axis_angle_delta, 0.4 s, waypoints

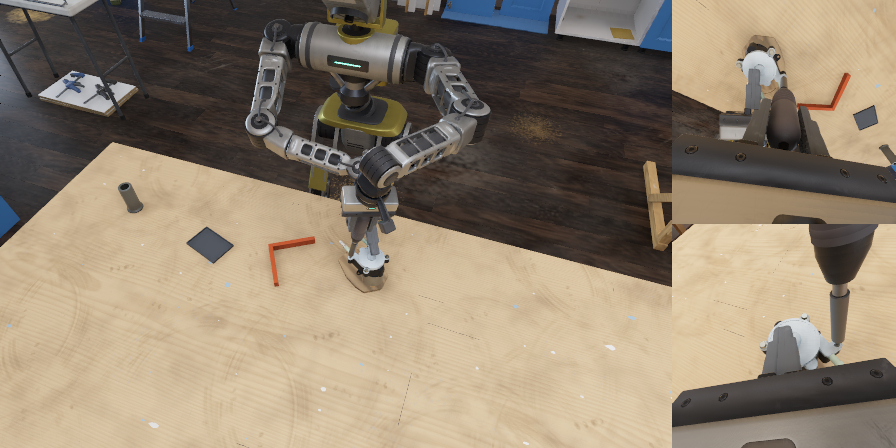R 513 204 114, 74 42 -53, 50 -87 0, 0. L 551 174 241, -10 -17 -98, 42 -90 12, 32. Base. Camera 1172 332 1002, -61 -21 -76, -32 95 -1

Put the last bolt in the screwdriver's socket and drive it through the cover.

right position: 0.1 -0.1 -0.8; rotation: -0.49 0.85 -0.17 1.0
left position: -0.8 -1.5 -0.2; rotation: 0.88 -0.48 0.00 5.9; gripper: 2.2
base: 0.0 0.0 0.0
